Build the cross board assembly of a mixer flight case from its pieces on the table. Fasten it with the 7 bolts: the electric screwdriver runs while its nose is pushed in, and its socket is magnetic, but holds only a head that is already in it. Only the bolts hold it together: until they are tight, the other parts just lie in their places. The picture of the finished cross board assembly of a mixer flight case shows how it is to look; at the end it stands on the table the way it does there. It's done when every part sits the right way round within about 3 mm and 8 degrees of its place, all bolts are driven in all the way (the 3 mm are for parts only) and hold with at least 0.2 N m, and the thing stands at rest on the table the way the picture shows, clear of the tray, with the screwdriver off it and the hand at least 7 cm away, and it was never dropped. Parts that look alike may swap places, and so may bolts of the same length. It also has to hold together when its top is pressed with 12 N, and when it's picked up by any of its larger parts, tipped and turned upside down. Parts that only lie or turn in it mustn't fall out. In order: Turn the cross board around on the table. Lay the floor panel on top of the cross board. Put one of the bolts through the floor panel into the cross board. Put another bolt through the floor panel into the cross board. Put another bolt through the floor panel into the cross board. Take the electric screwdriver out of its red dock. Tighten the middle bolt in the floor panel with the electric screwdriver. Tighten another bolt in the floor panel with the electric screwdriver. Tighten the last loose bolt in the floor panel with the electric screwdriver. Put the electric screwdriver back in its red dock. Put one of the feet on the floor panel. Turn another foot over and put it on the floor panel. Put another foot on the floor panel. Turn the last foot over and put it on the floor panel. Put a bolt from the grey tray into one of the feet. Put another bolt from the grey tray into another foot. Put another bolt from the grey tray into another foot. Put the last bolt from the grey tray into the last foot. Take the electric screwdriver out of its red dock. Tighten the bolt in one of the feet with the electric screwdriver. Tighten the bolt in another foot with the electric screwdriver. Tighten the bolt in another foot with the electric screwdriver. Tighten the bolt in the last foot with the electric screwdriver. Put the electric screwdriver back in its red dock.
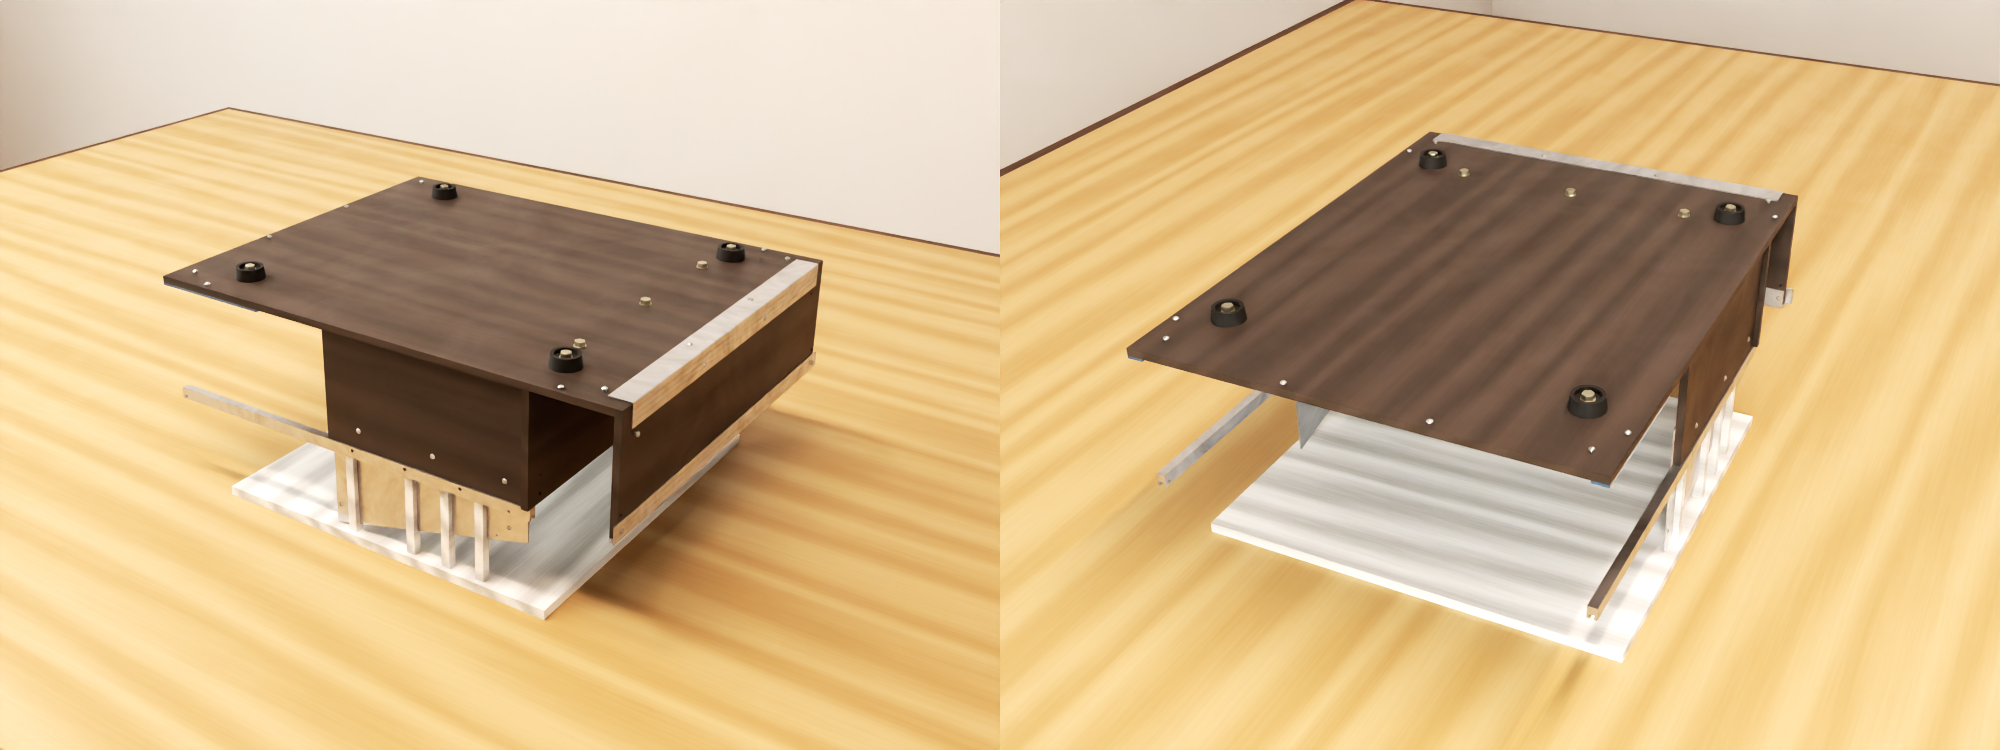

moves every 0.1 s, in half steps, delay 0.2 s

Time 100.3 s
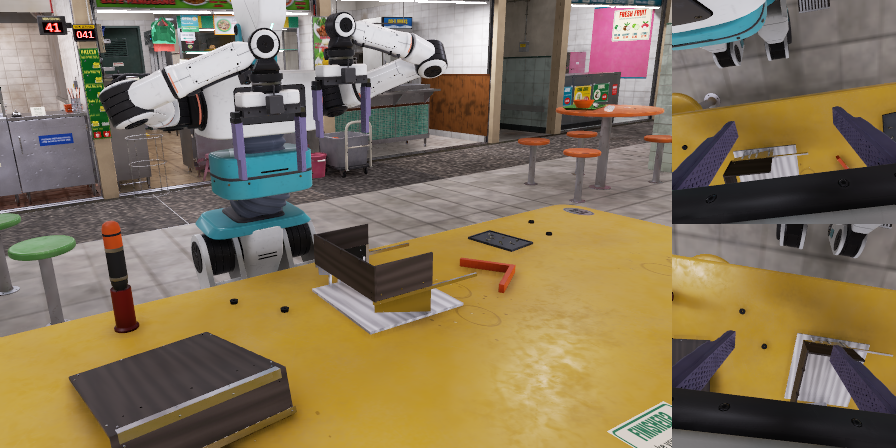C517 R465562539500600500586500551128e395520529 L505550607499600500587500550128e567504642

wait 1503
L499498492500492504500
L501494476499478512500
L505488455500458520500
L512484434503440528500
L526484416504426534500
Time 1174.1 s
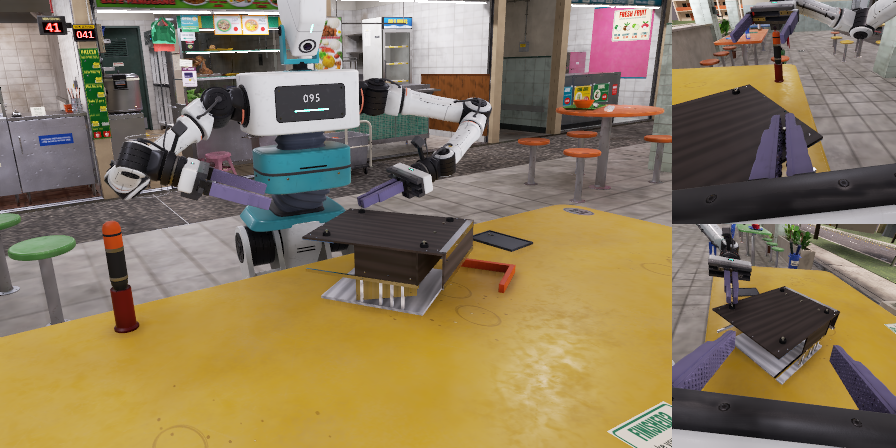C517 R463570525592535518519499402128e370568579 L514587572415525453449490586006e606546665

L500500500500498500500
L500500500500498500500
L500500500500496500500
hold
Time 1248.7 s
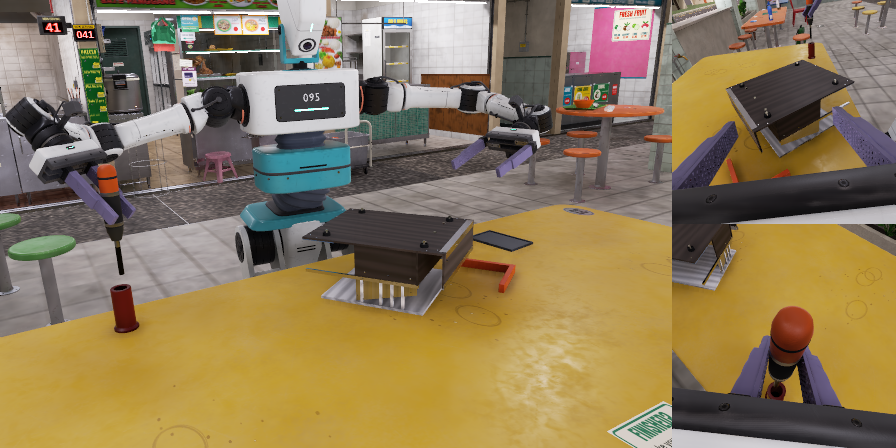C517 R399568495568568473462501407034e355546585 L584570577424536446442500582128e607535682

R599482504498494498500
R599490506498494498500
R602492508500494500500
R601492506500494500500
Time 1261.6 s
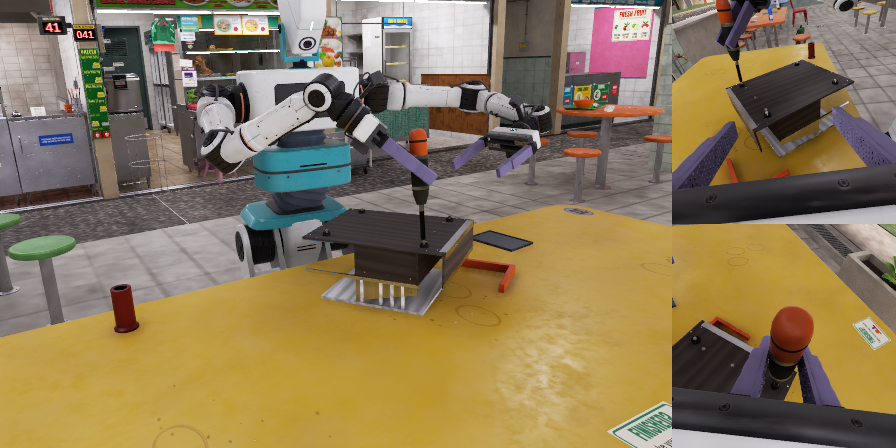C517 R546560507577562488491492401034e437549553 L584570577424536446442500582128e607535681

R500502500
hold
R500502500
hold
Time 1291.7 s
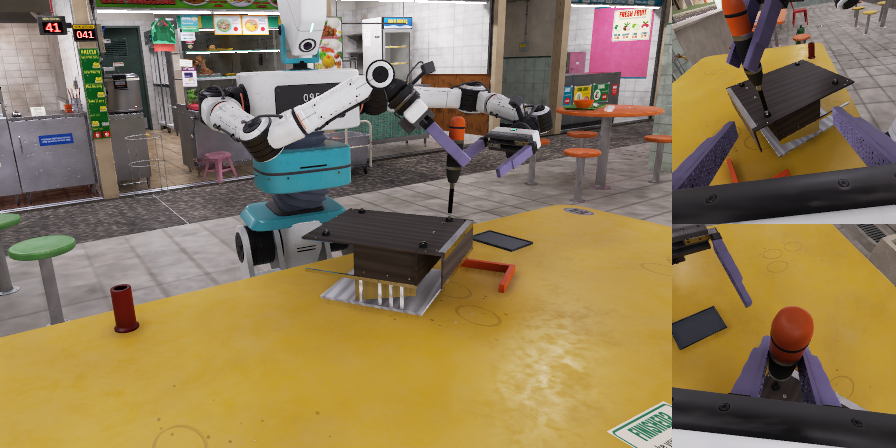C517 R571560548570571492491498400034e458545560 L584570577424536446442500582128e607535682

R500502500
hold
R498502500
R498504500
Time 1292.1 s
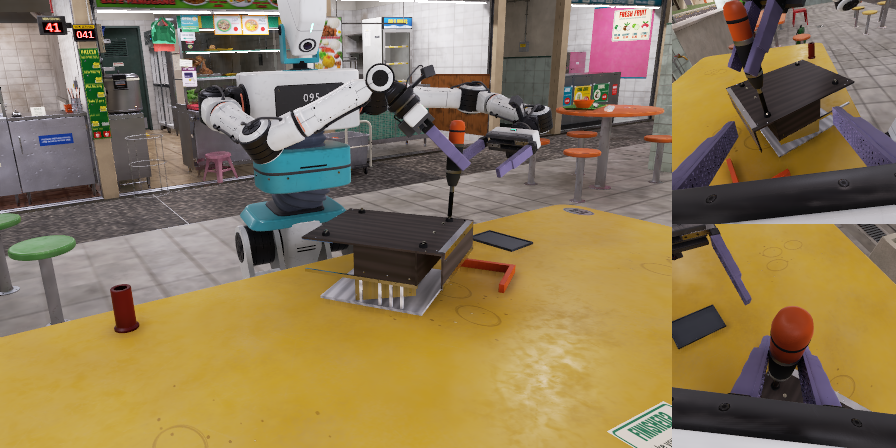C517 R571562547570571492491498400034e457546560 L584570577424536446442500582128e607535682

hold
hold
hold
hold
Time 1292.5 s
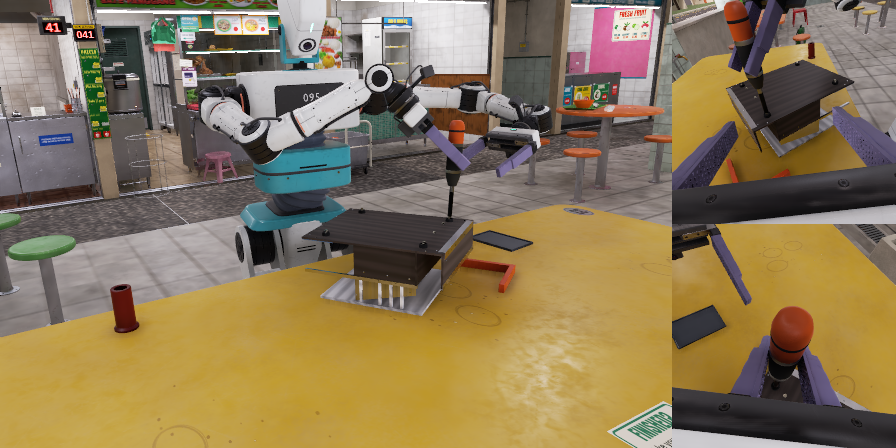C517 R571562548570571492491498400034e457546560 L584570577424536446442500582128e607535682

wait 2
R500508498
R500510500
R500510500
R500512500
hold
R500510498
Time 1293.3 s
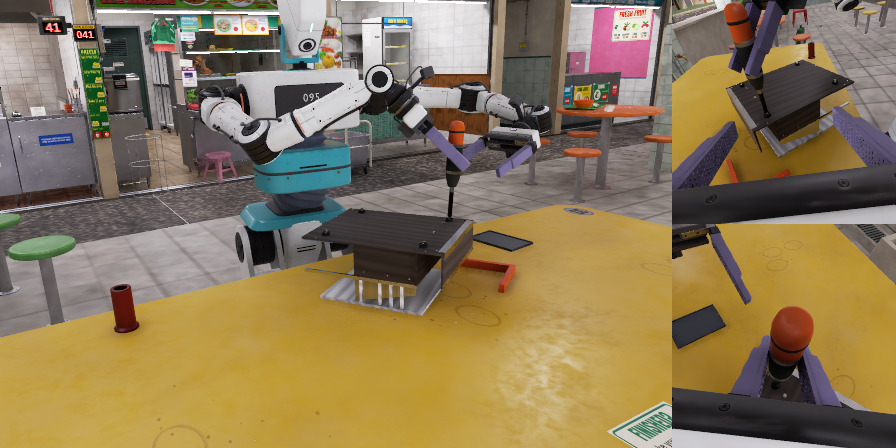C517 R571562548570571492491497400034e457546560 L584570577424536446442500582128e607535682

R500512498500500502500
R500512500
R500512498
R498512498502500500500
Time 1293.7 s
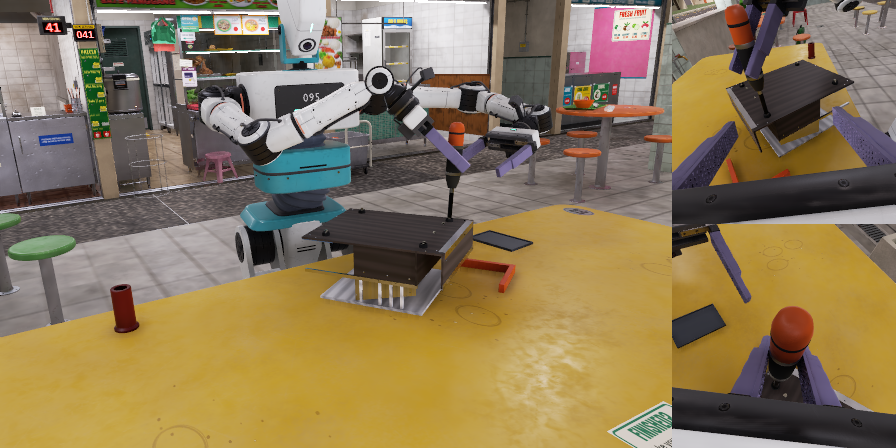C517 R571563548570571492491498400034e457546560 L584570577424536446442500582128e607535682

R496512496502500498500
R496512496502500498500
R496514496502500498500
hold
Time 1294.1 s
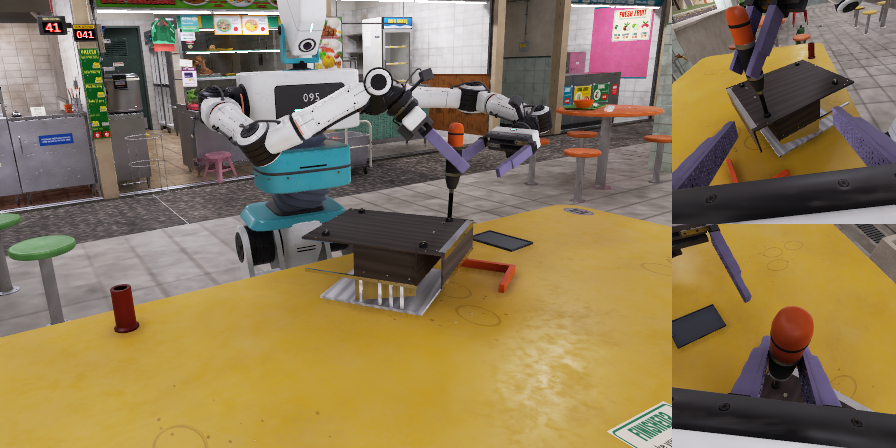C517 R571563548571570493492498400034e456547559 L584570577424536446442500582128e607535682

R498514496502500500500
R496514496502500500500
R496516496502500498500
R496516496
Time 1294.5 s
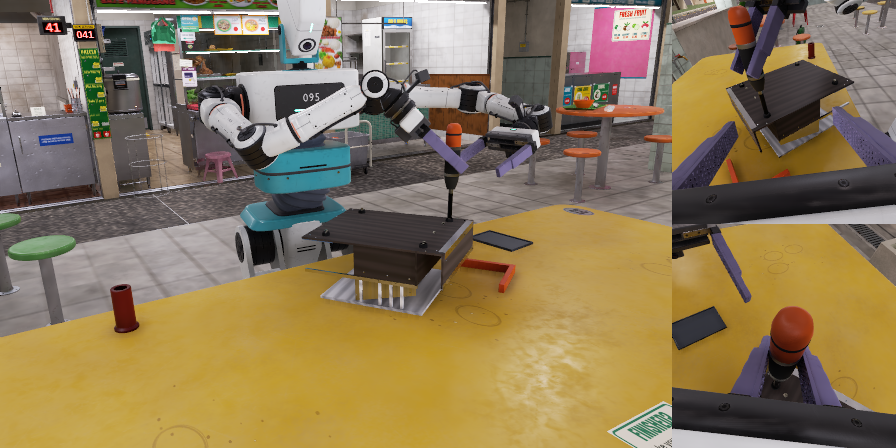C517 R570563547572569493492499400034e454549559 L584570577424536446442500582128e607535682

R498516496502500500500
hold
R500518496
hold
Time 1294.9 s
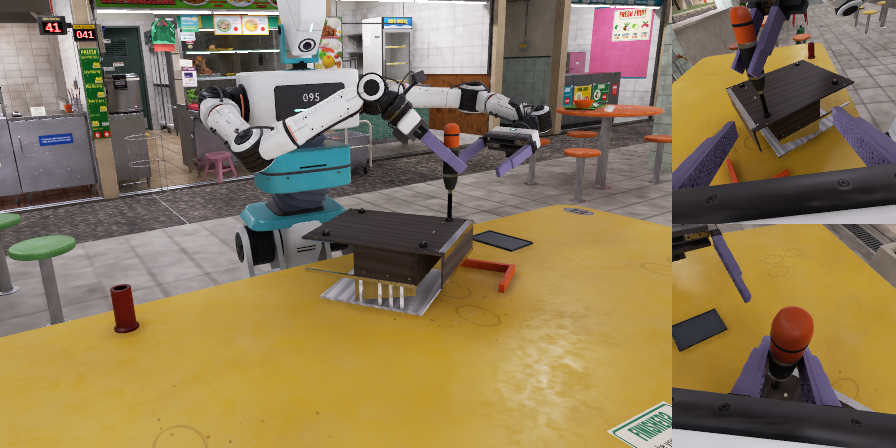C517 R569563547574567494492500400034e453550559 L584570577424536446442500582128e607535682

hold
hold
hold
hold
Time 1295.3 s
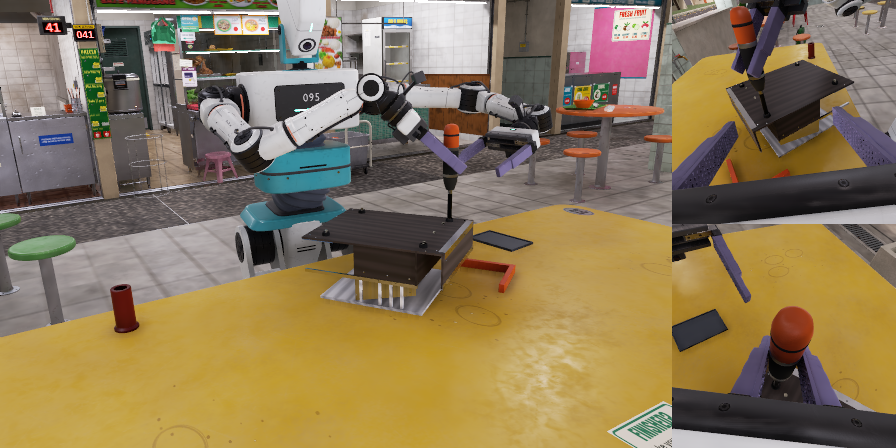C517 R569563547574567494492500400034e452551559 L584570577424536446442500582128e607535682

R500518498
hold
hold
R500518496
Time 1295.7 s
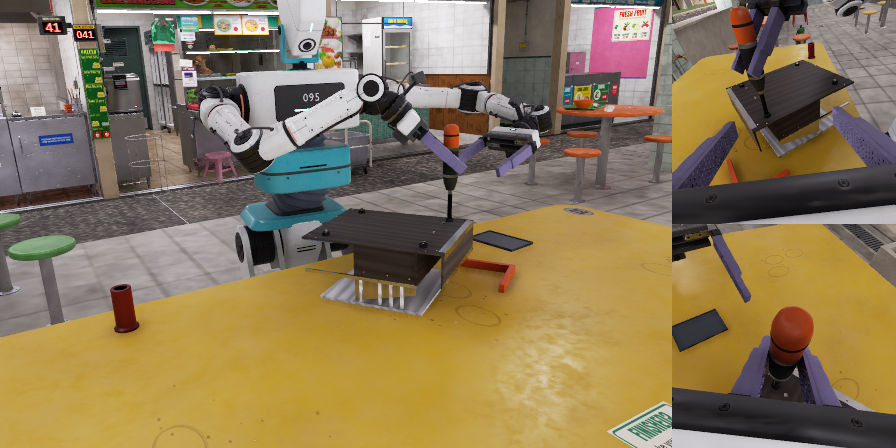C517 R569563547574567494492500400034e452551559 L584570577424536446442500582128e607535682

hold
hold
R500518498
hold
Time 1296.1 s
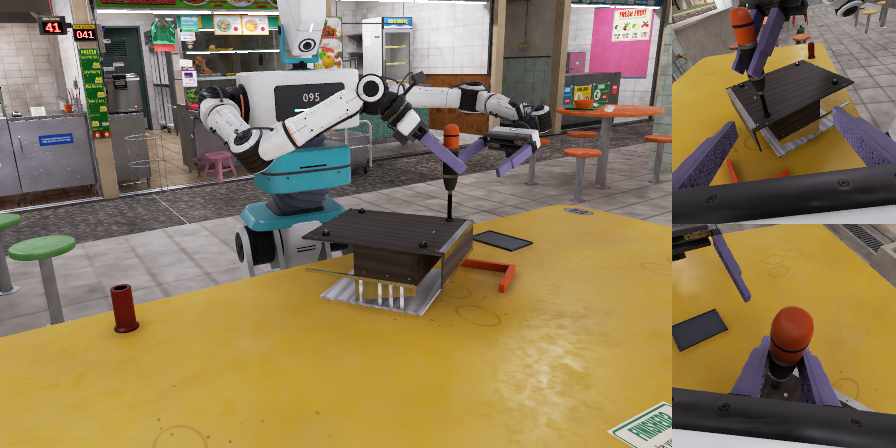C517 R569564547574567494492500400034e452551559 L584570577424536446442500582128e607535682

hold
R500518496
hold
hold
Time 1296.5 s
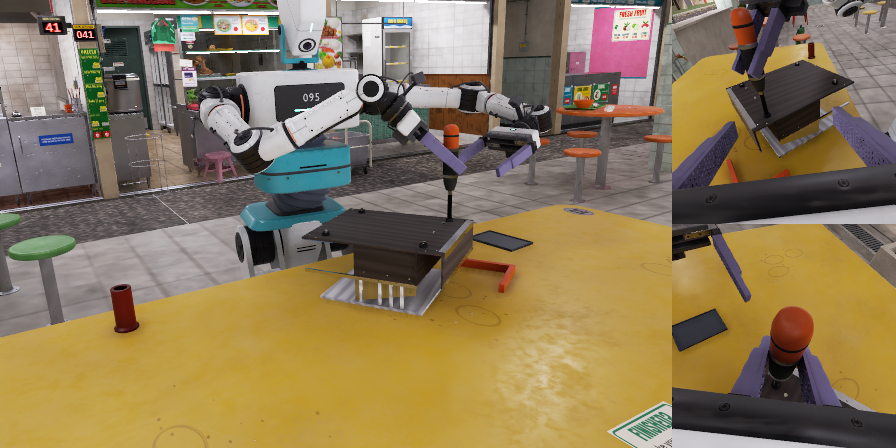C517 R569564547574567494492500400034e452551559 L584570577424536446442500582128e607535682

R500518498
hold
hold
R500518496
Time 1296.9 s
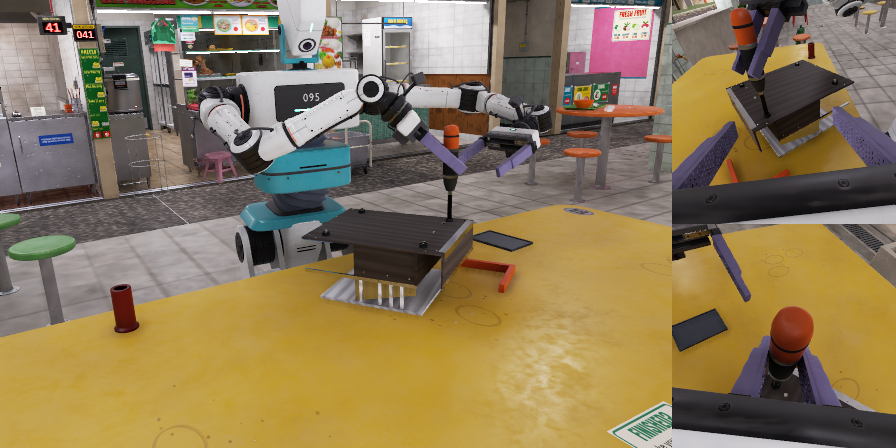C517 R569564547574567494492500400034e452551559 L584570577424536446442500582128e607535682

hold
hold
hold
R500518496
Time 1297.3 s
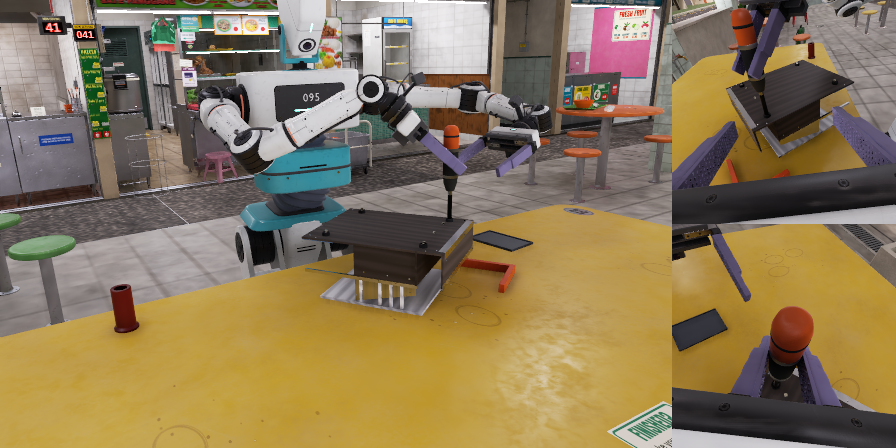C517 R569564547574567494492500400034e452551559 L584570577424536446442500582128e607535682

hold
hold
hold
hold
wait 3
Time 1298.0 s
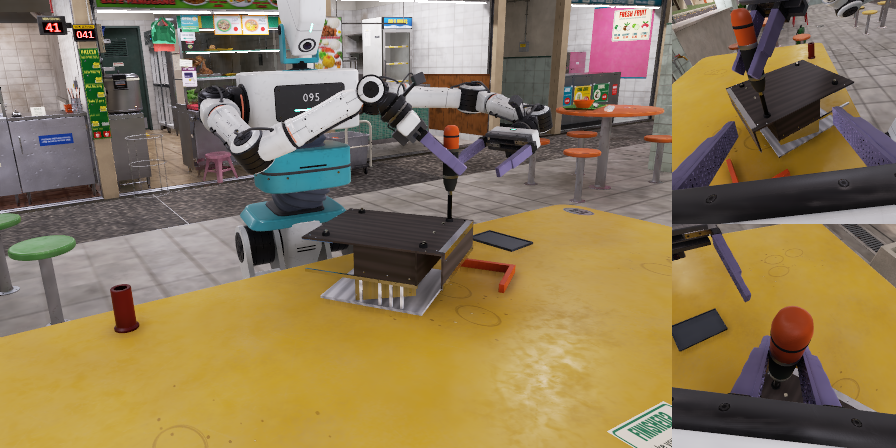C517 R569564547574567494492500400034e452551559 L584570577424536446442500582128e607535682

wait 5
R500516498
R500510498500498504500
R500504498500494504500
R498500498500494502500
R498498498
R498498498
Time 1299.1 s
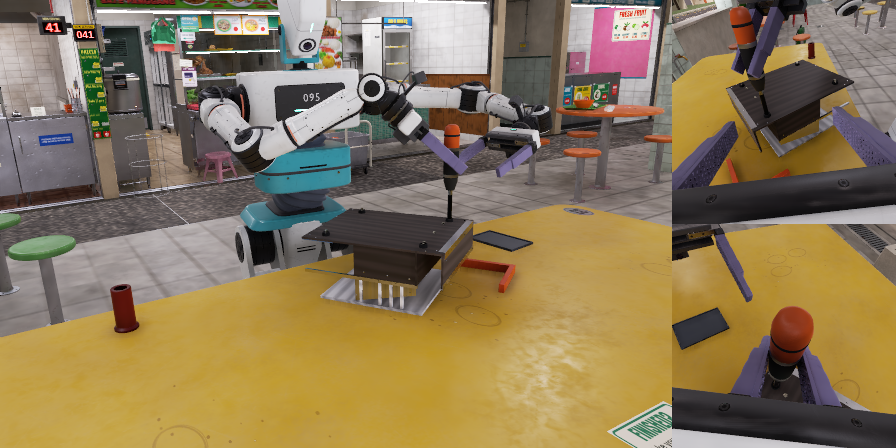C517 R569563547574567497495500400034e453550559 L584570577424536446442500582128e607535682

R498496498500498502500
R498494498
R498490500
R498486500
